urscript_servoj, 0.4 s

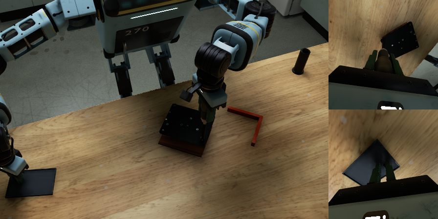R joints 80 76 -57 82 -98 82 47, 467 -580 17, 0 0 -100, -69 -72 0, 14. L joints 128 6 -81 64 -87 102 -26, 583 15 229, 0 0 -100, -100 -8 0, 35. Torso joints 355. Camera 1156 -320 1022, -61 22 -77, 35 94 -1
servoj([1.3998, 1.3322, -0.9911, 1.4322, -1.7046, 1.4373, 0.8274]) # right
rq_move(223) # right
servoj([2.2364, 0.1048, -1.4181, 1.1225, -1.5227, 1.7795, -0.4519]) # left
rq_move(175) # left
set_torso([0.355])

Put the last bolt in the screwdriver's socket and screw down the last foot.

servoj([1.3988, 1.3678, -0.9817, 1.4953, -1.6903, 1.4515, 0.8589]) # right
servoj([2.2375, 0.1045, -1.4174, 1.1220, -1.5220, 1.7809, -0.4518]) # left
rq_move(255) # left
